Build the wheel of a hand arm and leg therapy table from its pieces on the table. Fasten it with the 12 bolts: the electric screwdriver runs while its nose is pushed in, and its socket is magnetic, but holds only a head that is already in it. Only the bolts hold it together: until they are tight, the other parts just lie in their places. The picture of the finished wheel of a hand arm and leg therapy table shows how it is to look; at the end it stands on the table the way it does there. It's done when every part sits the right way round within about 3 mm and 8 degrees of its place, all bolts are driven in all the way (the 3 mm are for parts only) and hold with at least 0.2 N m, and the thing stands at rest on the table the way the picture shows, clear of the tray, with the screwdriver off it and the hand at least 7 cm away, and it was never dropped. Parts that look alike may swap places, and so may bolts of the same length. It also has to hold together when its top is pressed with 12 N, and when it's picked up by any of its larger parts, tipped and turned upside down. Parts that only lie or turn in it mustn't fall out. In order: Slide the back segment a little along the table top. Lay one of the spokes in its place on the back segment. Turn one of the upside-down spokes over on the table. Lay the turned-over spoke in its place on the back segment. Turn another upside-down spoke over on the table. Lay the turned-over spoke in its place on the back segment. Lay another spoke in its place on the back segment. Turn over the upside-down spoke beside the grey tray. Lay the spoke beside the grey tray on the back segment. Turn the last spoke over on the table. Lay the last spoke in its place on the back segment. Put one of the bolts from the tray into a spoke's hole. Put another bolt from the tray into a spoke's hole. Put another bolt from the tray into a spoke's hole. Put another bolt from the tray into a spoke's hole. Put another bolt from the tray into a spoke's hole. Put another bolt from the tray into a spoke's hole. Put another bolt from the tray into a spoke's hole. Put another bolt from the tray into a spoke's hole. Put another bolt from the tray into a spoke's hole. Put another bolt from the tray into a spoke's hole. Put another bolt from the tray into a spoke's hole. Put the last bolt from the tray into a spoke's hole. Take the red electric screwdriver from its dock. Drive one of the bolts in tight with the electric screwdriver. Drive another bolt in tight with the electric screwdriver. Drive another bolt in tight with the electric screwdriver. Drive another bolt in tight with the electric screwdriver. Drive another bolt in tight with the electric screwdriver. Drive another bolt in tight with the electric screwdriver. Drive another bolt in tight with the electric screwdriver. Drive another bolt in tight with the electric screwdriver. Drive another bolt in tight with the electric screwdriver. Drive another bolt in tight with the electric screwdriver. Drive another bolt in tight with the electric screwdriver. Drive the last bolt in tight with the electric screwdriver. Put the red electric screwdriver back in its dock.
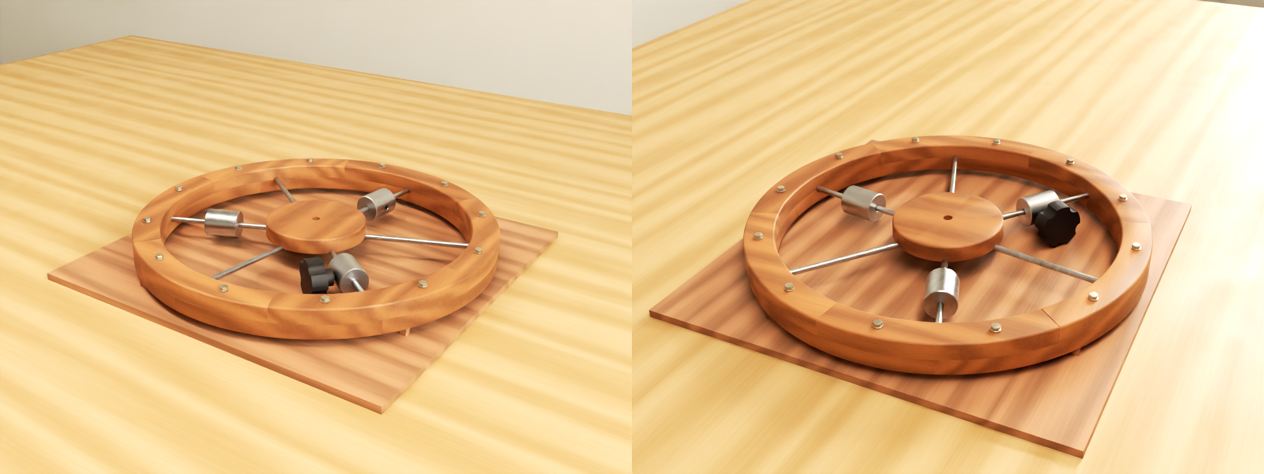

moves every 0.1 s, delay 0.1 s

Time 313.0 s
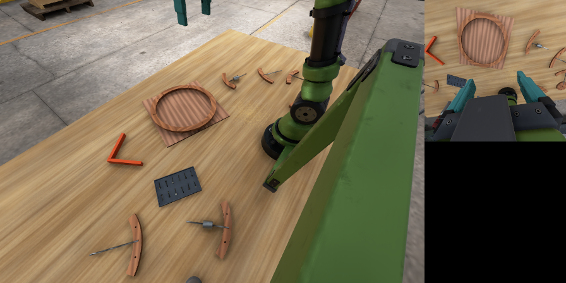C557 R490544385500600500561500579094e554506344

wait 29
R500501500500501500500
R502509497500504500500
R503518494500508500487
R505527493500513500500
R506533492500517500473
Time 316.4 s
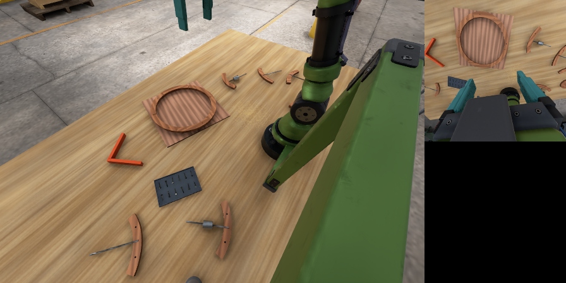C557 R491550383500600500568500574094e557505342

R506535491500518500500
R505533490500519500460
R505530491500519500500
R505529492500519500480
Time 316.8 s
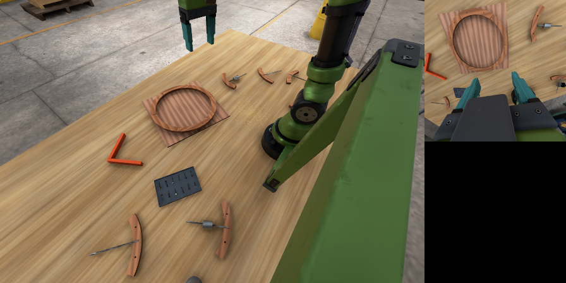C557 R494566379500600500587500549053e560504339

R505529492500519500500
R504528492500519500500
R504528491500519500500
R505528491500518500500
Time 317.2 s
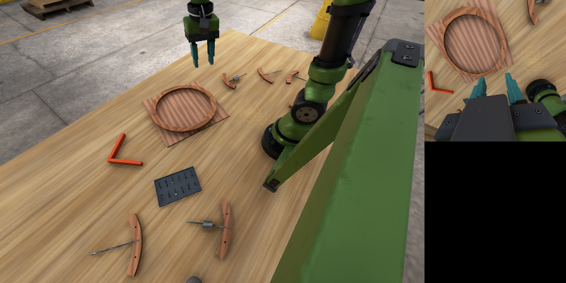C557 R495577376500600500597500526044e561503338

R505528492500518501500
R505529492500519501500
R505531492500519500500
R505532492500519500500
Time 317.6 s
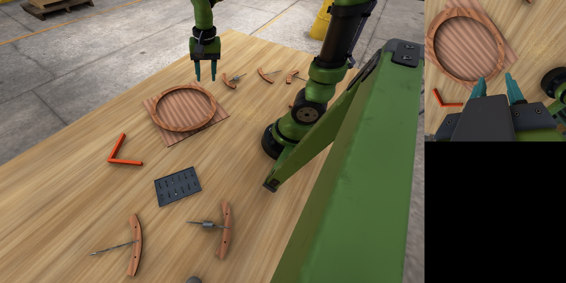C557 R498590372500600500600500498044e561503338

R505532491500519500500
R505532490500518500500
R505533490500518500500
R505533491500517500500
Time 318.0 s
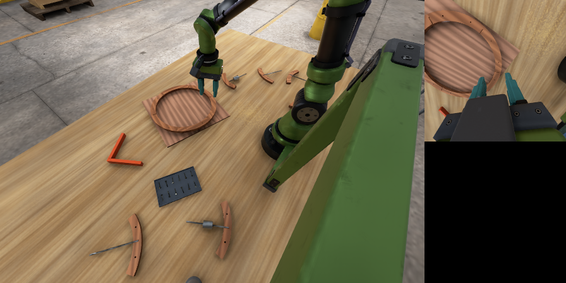C557 R500605368500600500596500471044e557504339

R504527494500511500500
R502518497500505500500
R501509499500502500500
hold
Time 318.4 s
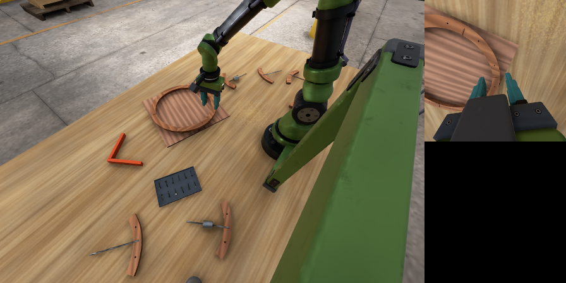C557 R501615366500600500590500457044e553505340

R500500500
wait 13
R500501500
R500506500
R500513500500500500503
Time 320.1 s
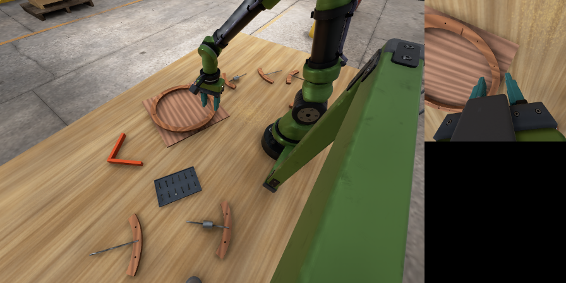C557 R501616366500600500590500457044e552506341

R500519500
R500522499500500500496
R500520499
R500516499500500501491
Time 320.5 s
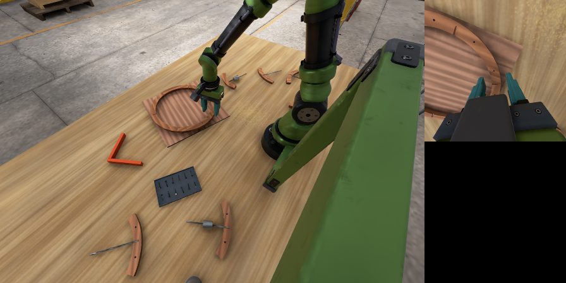C557 R501625365501600500590499457047e546508343

R500511500
R500507500
R499505500
R499503500
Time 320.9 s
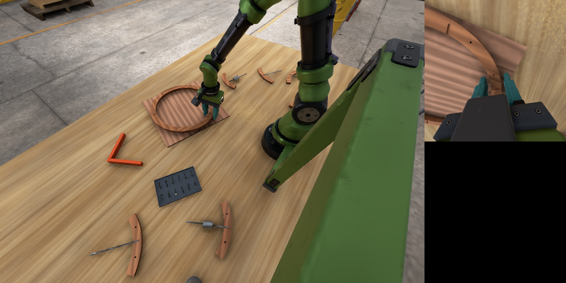C557 R501629365500600500590500457038e544510344

R500502500
R500501500500500500462
R500501500
hold
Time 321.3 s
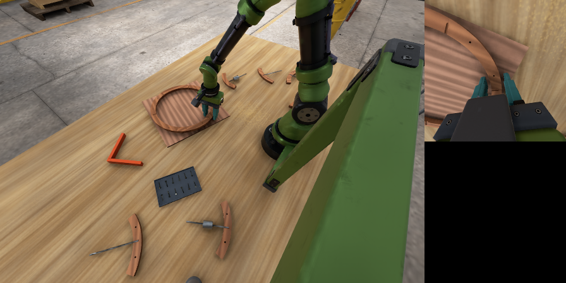C557 R501629365500600500590500457038e543510345

hold
hold
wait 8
R501500500
R504500498
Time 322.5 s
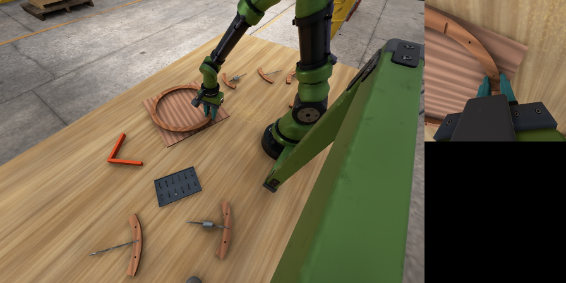C557 R501629365500600500590500456024e543510345

R508500496
R511499495
R510499495
hold
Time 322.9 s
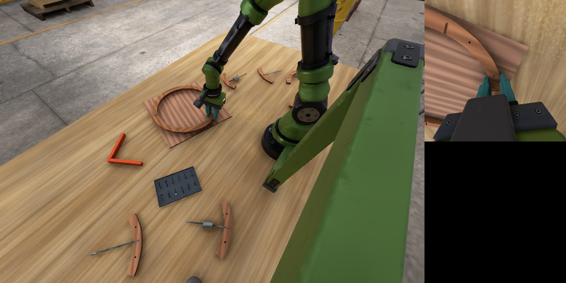C557 R504629364499600500590500457024e546509343

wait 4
R501499500500500500517
hold
R500499500
hold
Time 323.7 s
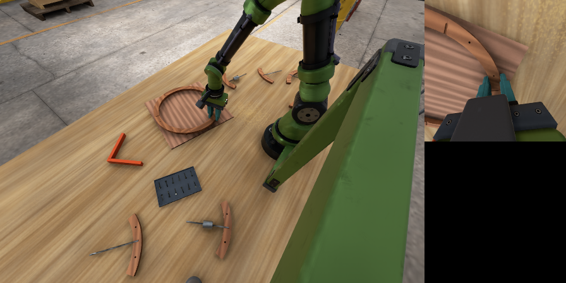C557 R505629363500600500590500457024e546508343

hold
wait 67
R500499500
R500492501
R500484503501499500500
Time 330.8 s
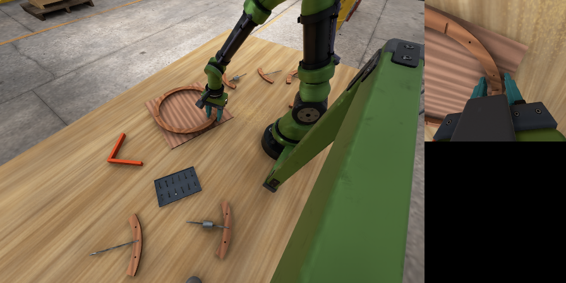C557 R505628363500600500590500457041e547508343

R502477512501495499500
R505473522501491498505
R508475534502487497500
R511480542502485496503
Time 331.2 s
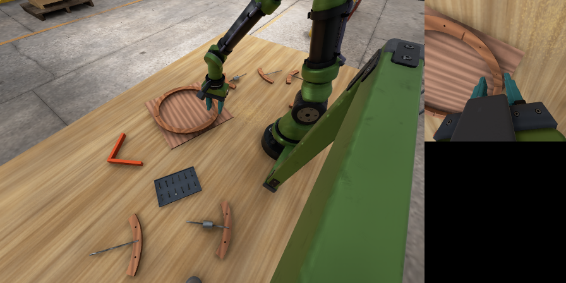C557 R507617373502600502595499468041e554506342

R512487546501484496500
R512494546501483495500
R512497546501483495500
R511499545500483495500
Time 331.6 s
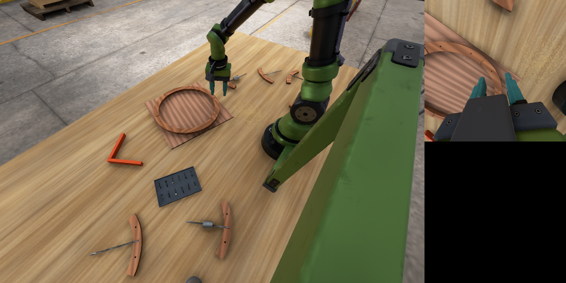C557 R511613390507600504599493490044e552507348

R511499546499483495500
R511499547499483494500
R512498547499483494500
R512496546498484495500
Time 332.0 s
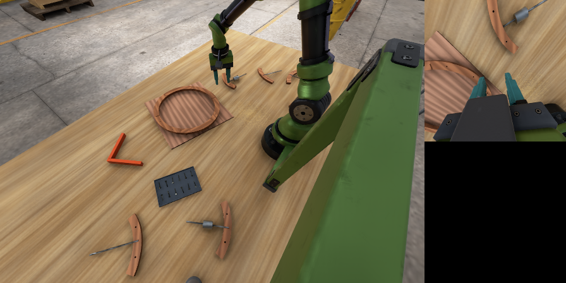C557 R517613413515599505597485518044e548512359

R511494544497486496500
R509494540497488496500
R506495530498491497500
R504497520499494498500
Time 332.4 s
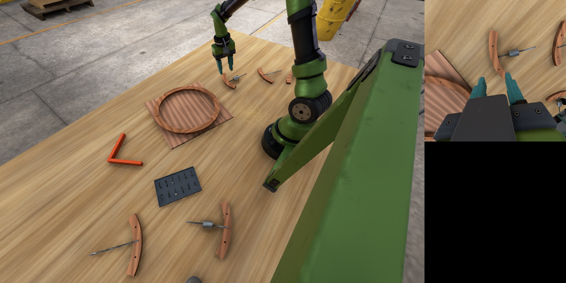C557 R521610429519598504592481535044e546518368

R502498510
hold
hold
hold
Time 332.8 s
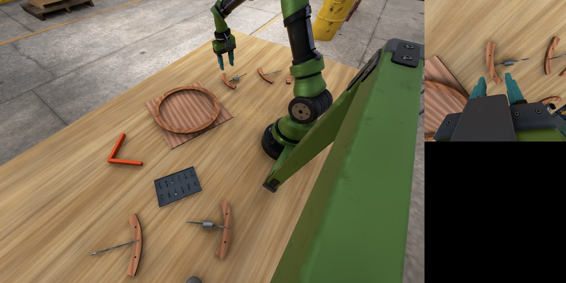C557 R521610432520598504590480538044e546519370

hold
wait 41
R500504500
R500512499
R501522499
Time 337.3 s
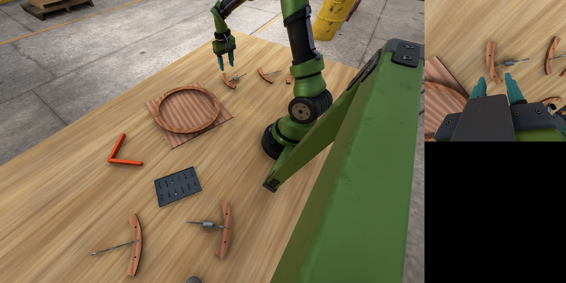C557 R521612432520598504590480538044e545520370

R501533500501500501500
R502537500501500501497
R502533500500500501507
R502525500500500500504
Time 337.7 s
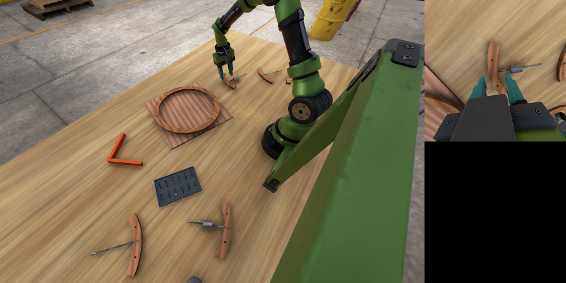C557 R522626432519598504590481538044e543524375

R502516500
R501509500
R500505500
R500504500
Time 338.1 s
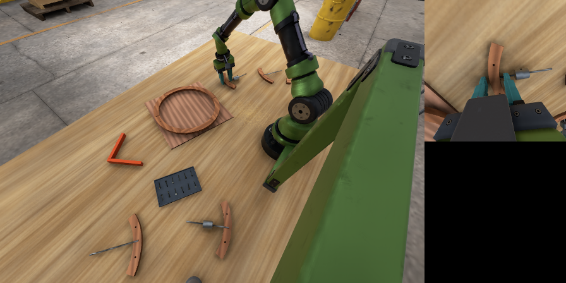C557 R523631432520598505590480538038e541527376

hold
R500501500
R500501500500500500462
hold
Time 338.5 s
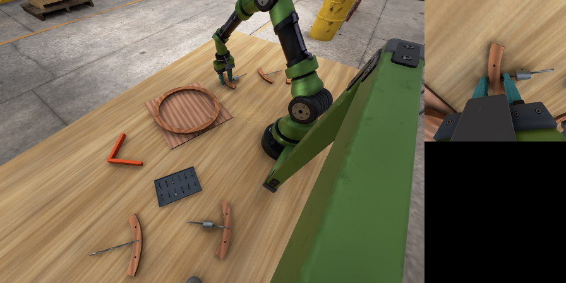C557 R523632432520598504590480538024e541527377

hold
hold
R500497500
R500490500
R500480500
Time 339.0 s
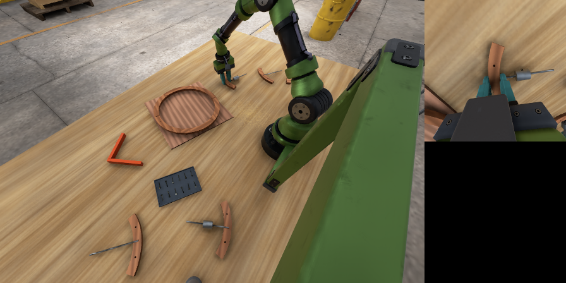C557 R523630432519598504590480538023e542526376

R500471501
R500469501
R500475500
R500484499
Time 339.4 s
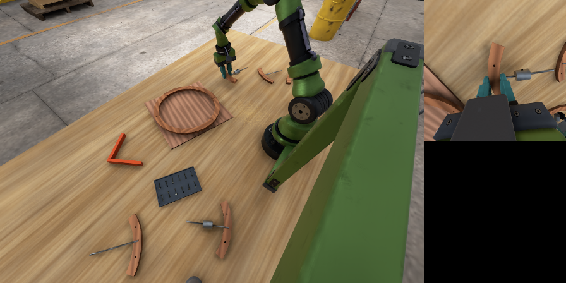C557 R523620432519598505590480538023e545521372

hold
R500498500
hold
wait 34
R497499498
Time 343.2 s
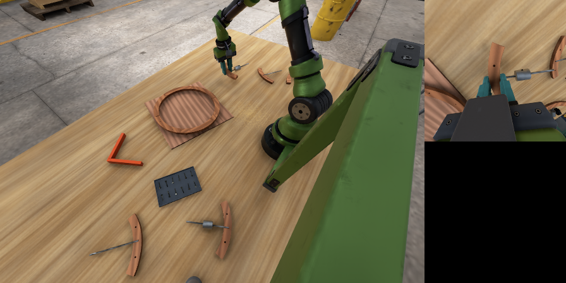C557 R523617432519598504590480538023e545521371

R491498492500500501500
R481497484500499501500
R472496475500499501500
R465495469499499502500
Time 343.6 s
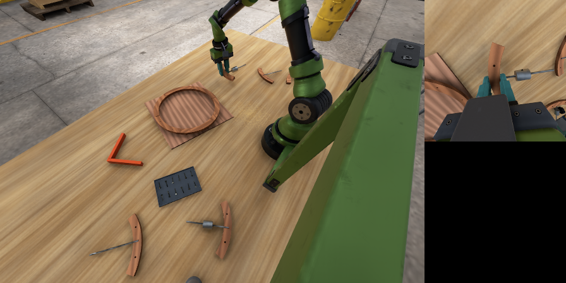C557 R513616424518598505590482539023e543519368

R460494466499499503500
R459494465499499502500
R459496465499499502500
R459498466499499503500
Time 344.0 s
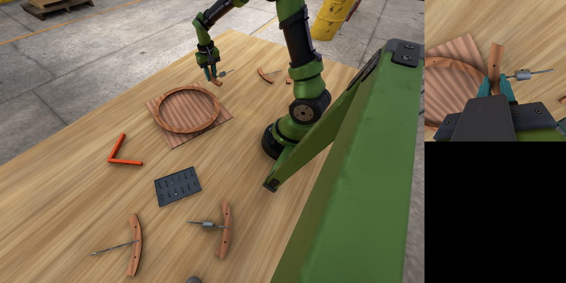C557 R495614408514599503590486541023e538518362

R458499467499499503500
R458500468499499503500e487505494
R458500468499499503500
R458500468499499504500
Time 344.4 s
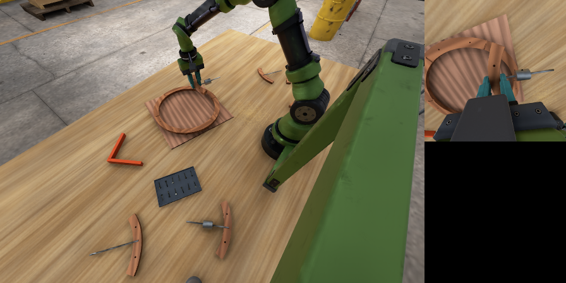C557 R479614396510599502590490542023e532521358

R458499466499499504500
R458500466500499503500
R457501467500499503500
R458502468499500503500
